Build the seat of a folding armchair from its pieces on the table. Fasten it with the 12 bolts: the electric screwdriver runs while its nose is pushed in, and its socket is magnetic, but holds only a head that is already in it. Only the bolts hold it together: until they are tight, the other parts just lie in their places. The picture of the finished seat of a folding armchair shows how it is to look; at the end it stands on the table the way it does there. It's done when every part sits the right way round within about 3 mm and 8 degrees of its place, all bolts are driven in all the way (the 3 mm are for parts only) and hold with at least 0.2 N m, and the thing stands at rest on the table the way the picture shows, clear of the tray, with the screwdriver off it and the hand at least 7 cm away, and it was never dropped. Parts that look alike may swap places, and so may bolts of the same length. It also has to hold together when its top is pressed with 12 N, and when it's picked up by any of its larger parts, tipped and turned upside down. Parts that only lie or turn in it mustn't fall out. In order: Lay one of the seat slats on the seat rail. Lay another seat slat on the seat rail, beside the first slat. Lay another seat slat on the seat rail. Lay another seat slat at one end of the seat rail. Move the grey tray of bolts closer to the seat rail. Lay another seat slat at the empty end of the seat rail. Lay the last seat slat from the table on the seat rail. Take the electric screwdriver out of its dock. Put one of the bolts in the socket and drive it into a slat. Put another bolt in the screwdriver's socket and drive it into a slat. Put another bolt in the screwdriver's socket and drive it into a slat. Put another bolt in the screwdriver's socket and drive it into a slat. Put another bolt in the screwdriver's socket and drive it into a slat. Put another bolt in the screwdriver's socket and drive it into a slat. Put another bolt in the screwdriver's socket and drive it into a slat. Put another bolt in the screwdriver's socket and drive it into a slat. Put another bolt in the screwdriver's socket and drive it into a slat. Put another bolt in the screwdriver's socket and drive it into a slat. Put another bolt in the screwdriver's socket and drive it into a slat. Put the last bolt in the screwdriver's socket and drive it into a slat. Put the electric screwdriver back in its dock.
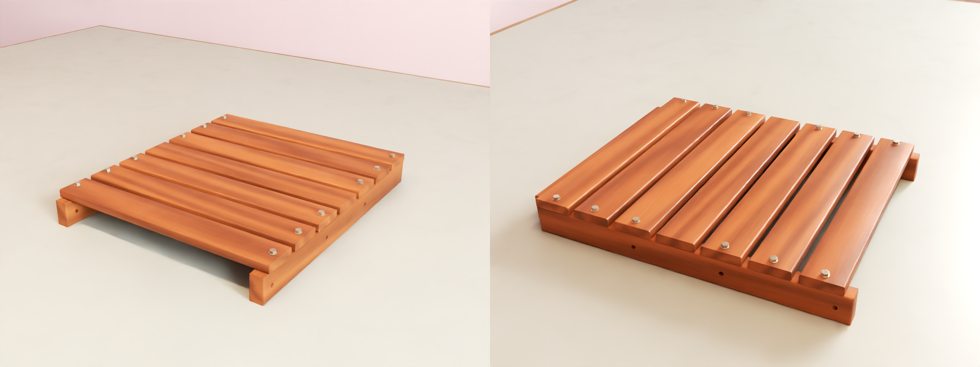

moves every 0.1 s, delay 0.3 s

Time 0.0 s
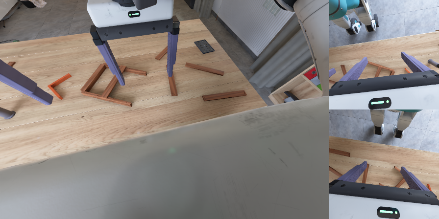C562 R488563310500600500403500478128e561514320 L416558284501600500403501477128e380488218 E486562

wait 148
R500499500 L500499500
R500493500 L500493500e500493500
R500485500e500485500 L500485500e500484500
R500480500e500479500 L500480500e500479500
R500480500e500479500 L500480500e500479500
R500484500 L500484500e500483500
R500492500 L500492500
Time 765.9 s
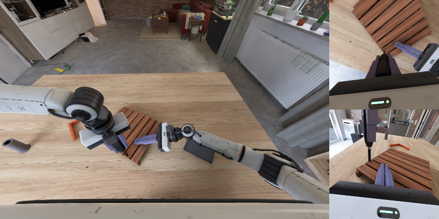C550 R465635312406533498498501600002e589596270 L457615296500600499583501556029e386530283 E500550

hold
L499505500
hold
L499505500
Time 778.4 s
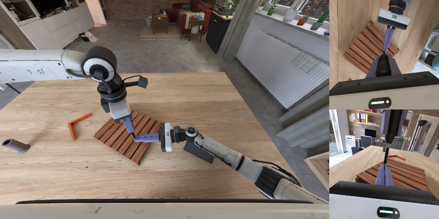C550 R466627312401512499499500600001e586602261 L467600311500600500534500406029e395526291 E500550

L500501500500493501500
L500501500500493500500
L499501500500492500500
L499501500500492500500e500497500
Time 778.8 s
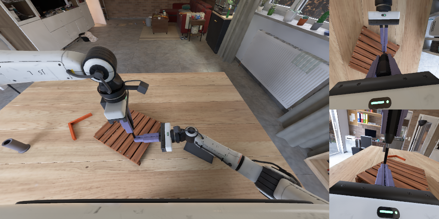C550 R466627312401512498498500600002e586602261 L467600311500600500516500401029e395527291 E500550

Re502499501 L499501500500492500500
hold
hold
hold
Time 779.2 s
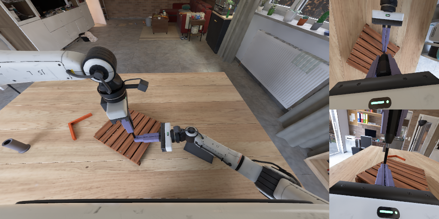C550 R466627312401512498498500600001e586603261 L467601311500600500526500404029e395527291 E500550

hold
hold
hold
hold
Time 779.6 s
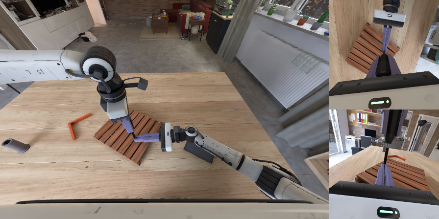C550 R466627312401512499499500600001e587602262 L467600311500600500530500405029e395526291 E500550

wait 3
L500501499500498501500
L500502500500485501500
L499502500500467500500e501496500
L499501500500456500500
L499501500499454500500
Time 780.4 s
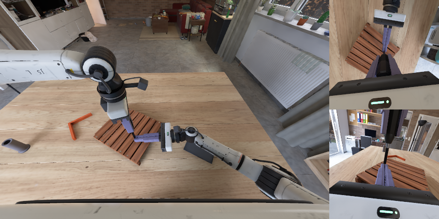C550 R466627312401512499499500600001e586602262 L467600311500600500531500405029e395526291 E500550

L499501500500454500500
L499501500500454500500e500496499
L499501500500454500500
L499500500499454500500
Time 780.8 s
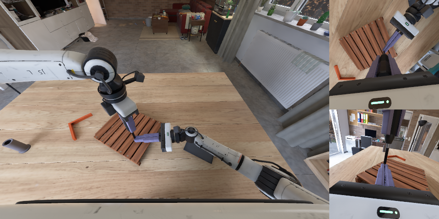C550 R466627312401512498498500600001e586602262 L467601312499600500578500437029e395525291 E500550

L499500500500455500500
R500499500 L499501499500455500500e500496499
L499500499500456500500
L499500499499459500500
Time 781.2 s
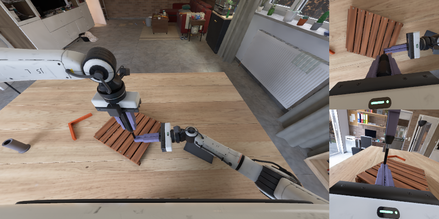C550 R466627312401511498498500600001e586602262 L467601312500600499600500503029e395524290 E500550

L499500500499474500500
L500500500500493500500
L500500500500504501500
L500501500500507501500
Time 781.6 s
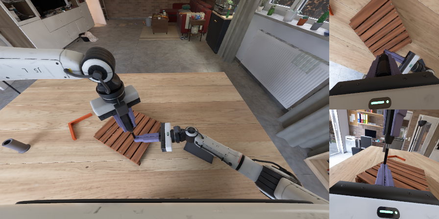C550 R466627312401511498498500600001e586602262 L466600312500600499577500564029e395523290 E500550

L500501500500507500500
L500500500500507500500
L500500500500507500500
L500500500500507500500
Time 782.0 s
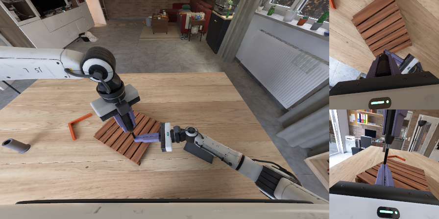C550 R466627312401512499499500600001e586602262 L466601312500600499575501566029e395523290 E500550

L500500500500505500500
hold
hold
hold
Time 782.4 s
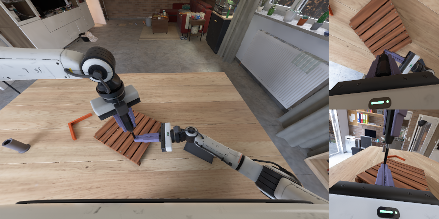C550 R466627312401512499499500600001e586602262 L466600312500600499581500558029e395523290 E500550

hold
hold
hold
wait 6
R500500500500500500514
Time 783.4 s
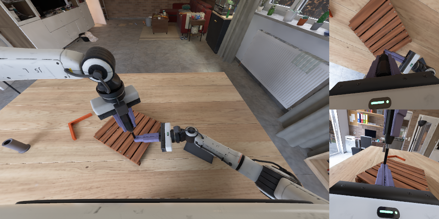C550 R466627312401511499499500600001e586602262 L466600312500600499583500556029e395523290 E500550

R500500500500500500508
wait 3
L500500499
hold
hold
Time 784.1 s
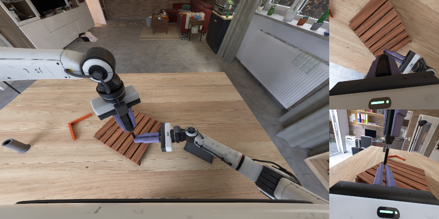C550 R466627312401512498498500600008e586602262 L466601312500600499583500556029e395523290 E500550

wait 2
R503499500
R509498500
R518496500
R527493501
R535492502 L500499497
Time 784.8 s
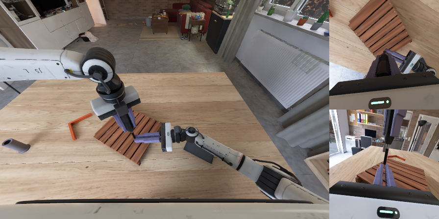C550 R467627312401512499499500600008e587602261 L466601312500600499583500556029e395523290 E500550

R543491502 L501500490
R547491502 L502500479e498496497
R546492501 L503501467
R541493500 L503503460
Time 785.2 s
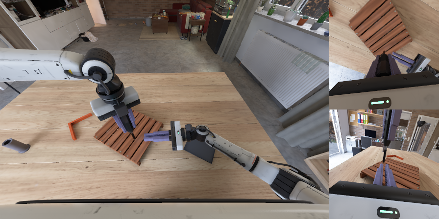C550 R478624313401512499499500600008e595599259 L466601311500600499583500556029e395523290 E500550

R530495500 L503507460
R518498499 L502511469
R508499500 L501515484
L500514495
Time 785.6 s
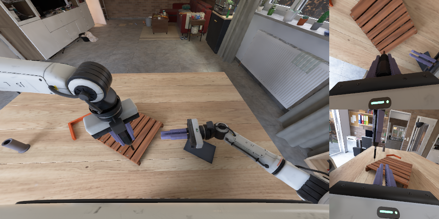C550 R500620313401512499499500600008e607594253 L467602296500600500583500556029e393522289 E500550

hold
hold
hold
hold
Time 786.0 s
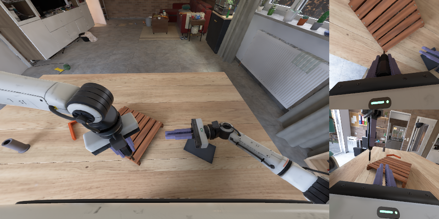C550 R503619313401512499499500600008e610592252 L467608289500600499583501556029e394525290 E500550

hold
hold
hold
hold
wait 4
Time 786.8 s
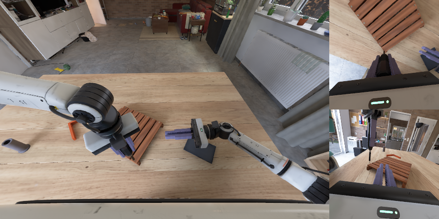C550 R503619313401511499499500600008e610593252 L467608290500600499583500556029e394525290 E500550

hold
L500500500
L499501502
L498501503e499498499
L498501502
L498502501
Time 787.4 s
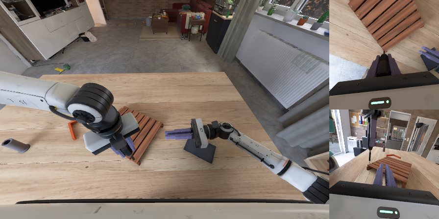C550 R503619313401511499499500600008e610593252 L467608290500600499583500556029e394526290 E500550

L499502500
L500501500
hold
L500500500
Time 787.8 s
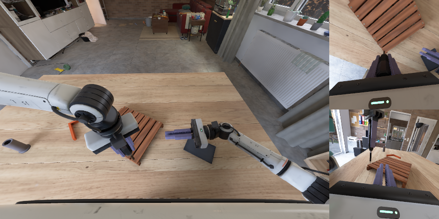C550 R503620313401511499499500600008e610593252 L466610291500600499583500556029e393526289 E500550

L500501500
hold
L500500500
L500501500
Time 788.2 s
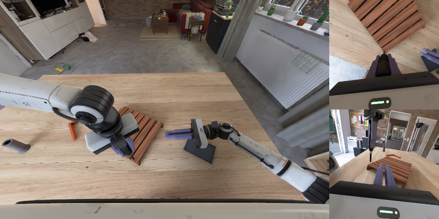C550 R503620313401511499499500600008e610593252 L466610291500600499583500556029e393526289 E500550

hold
L500501500
L500501500
L500501500
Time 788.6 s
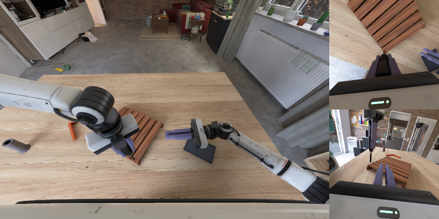C550 R503620313401511499499500600008e610593252 L466611291500600499583500556029e393527289 E500550

L500501500
L500501500
hold
hold
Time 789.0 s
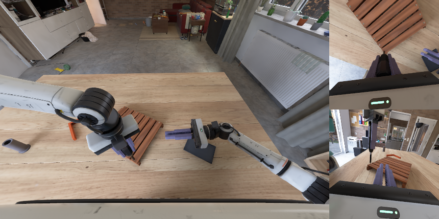C550 R503620313401511499499500600008e610593252 L466612291500600499583500556029e393527290 E500550

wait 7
R499501500500500500492 L500500500
R495502501500500499500 L500501500
R490504504500500497500 L499502500
R480509507500500495500 L499503500
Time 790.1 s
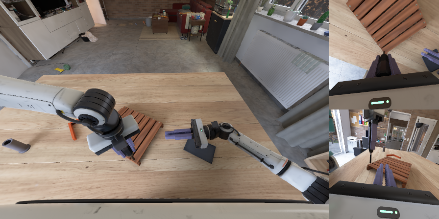C550 R503620313401511499499500600008e610593252 L467612291500600499583500556029e393528290 E500550

R471514509500500492500 L500503500
R464516512500500491500 L500504500
R462517514500500490500 L499505499
R462517513500500490500 L499505500
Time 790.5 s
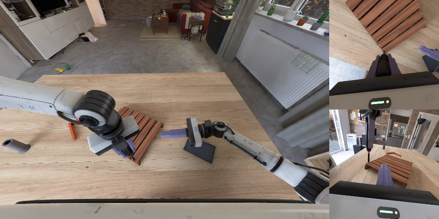C550 R496623315401517498498500600000e607593255 L466613291500600499583500556029e393528290 E500550

R465516511501501492500 L499505500
R471513506501501495500 L499505500
R478509502 L499505500500500501500
R487507501
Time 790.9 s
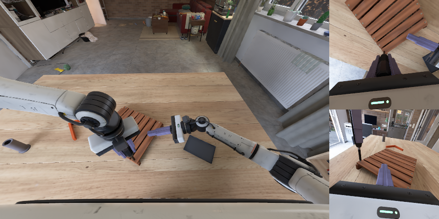C550 R481630320404529498498501600000e596594267 L466614291500600499583500556029e393529290 E500550

R495506501
R498505500
R499504500
R500505500 L499505500
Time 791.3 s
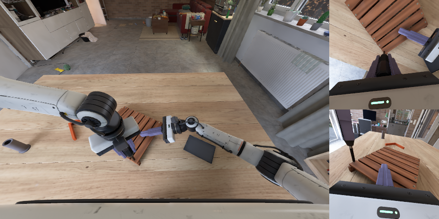C550 R471635322406533499499500600000e588595272 L467614291500600499583500556029e394529290 E500550

R501507500499500499500
L499505500
hold
L499505500
